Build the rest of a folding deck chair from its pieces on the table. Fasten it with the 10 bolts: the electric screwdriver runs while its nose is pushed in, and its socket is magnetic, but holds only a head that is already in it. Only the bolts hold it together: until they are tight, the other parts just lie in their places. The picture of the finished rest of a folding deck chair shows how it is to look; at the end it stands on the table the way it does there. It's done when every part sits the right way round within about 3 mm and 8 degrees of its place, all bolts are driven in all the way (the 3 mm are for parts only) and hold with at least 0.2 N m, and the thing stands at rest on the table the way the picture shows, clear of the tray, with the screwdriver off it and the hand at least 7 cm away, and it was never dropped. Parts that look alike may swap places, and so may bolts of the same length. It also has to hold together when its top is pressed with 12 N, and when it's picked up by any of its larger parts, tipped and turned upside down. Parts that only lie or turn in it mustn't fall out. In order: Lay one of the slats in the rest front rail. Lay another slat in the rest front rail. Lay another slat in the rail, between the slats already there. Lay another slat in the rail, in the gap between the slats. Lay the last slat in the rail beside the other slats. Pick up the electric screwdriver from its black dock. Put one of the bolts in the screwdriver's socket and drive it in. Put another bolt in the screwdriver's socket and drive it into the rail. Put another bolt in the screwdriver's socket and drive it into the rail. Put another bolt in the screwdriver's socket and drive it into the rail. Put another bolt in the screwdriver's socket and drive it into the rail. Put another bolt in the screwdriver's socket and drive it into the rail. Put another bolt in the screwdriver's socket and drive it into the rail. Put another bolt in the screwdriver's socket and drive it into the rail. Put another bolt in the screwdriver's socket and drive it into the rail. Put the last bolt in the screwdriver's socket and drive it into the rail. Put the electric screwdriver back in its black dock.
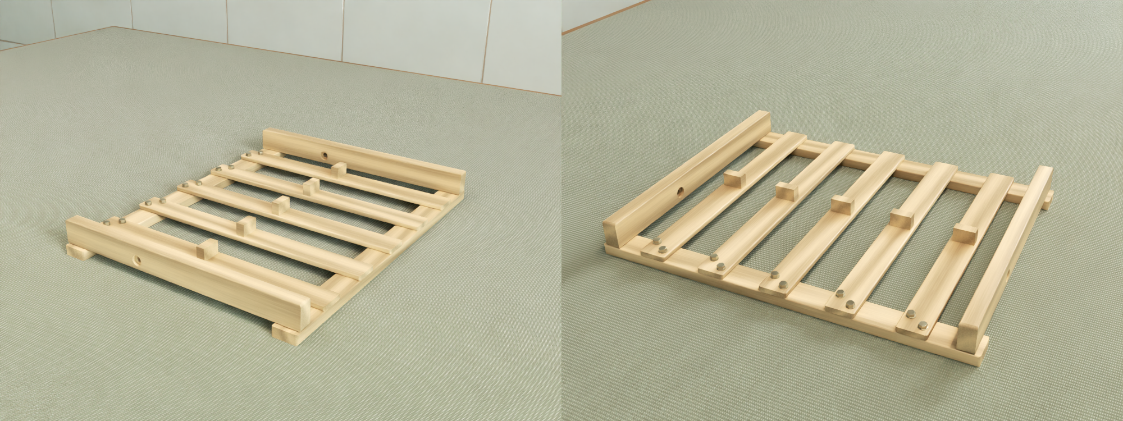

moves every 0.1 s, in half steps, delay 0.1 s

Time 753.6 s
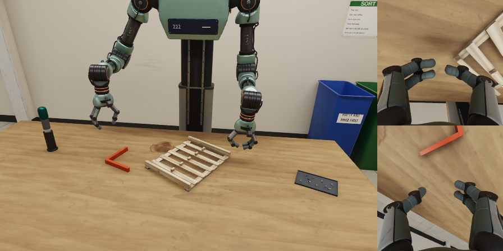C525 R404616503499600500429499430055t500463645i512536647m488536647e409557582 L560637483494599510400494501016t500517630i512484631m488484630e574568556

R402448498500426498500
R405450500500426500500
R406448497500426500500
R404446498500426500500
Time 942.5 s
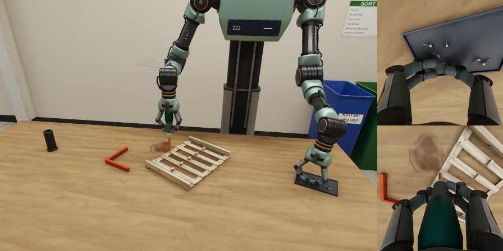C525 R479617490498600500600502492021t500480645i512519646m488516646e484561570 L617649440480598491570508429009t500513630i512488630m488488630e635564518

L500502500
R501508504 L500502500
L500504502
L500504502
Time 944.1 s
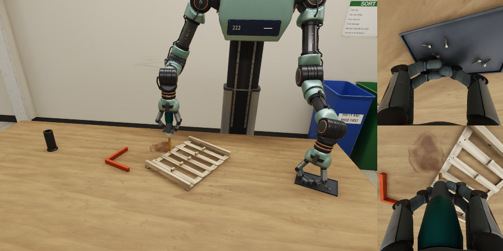C525 R479618490498600499600501492021t500480645i512519646m488516646e484561570 L617650440480598491570508429000t500506628i512495629m488496630e635563517

R501508504 Li500501500
Lm500502499
Lt500499499
hold
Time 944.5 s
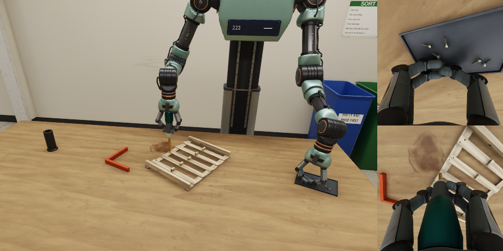C525 R479618490498600499600501492021t500480645i512519646m488516646e484561570 L617650440480598491570508429000t500505628i512495629m488496630e635563517

R501508504
hold
hold
R501508504
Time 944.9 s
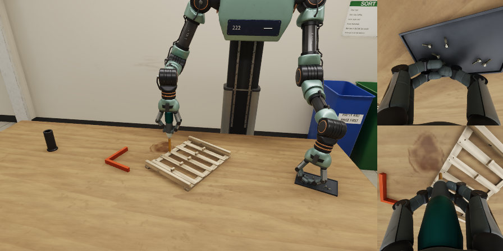C525 R479618490498600499600501492021t500480645i512519646m488516646e484561570 L617650440480598491570508429000t500505628i512495629m488497630e635563517

hold
hold
hold
hold
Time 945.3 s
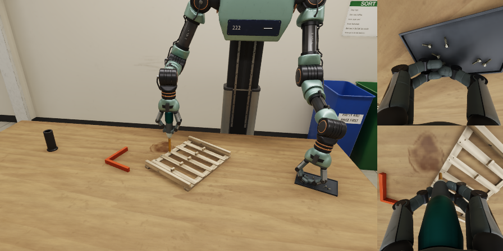C525 R479618490498600499600501492021t500480645i512519646m488516646e484561570 L617650440480598491570508429000t500505628i512495629m488497630e635563517

hold
hold
hold
hold
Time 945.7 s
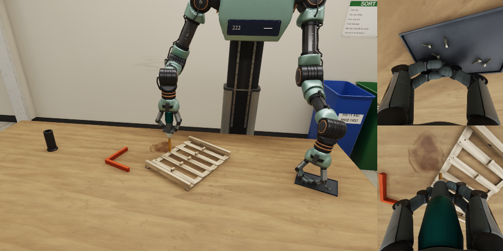C525 R479618490498600499600501492021t500480645i512519646m488516646e484561570 L617650440480598491570508429000t500505628i512495629m488497630e635563517

hold
L500500502
L500496502
L500490502
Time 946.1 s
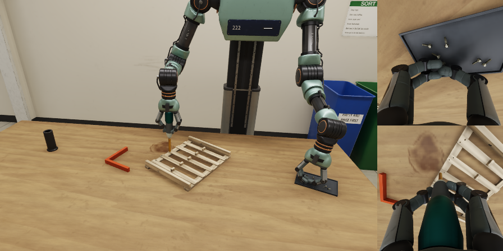C525 R479618490498600499600501492021t500480645i512519646m488516646e484561570 L617650440480598491570508429000t500505628i512495629m488497630e635563517

L500484502
L500480502
Ri500481493 L500478502
L496474501502494502500
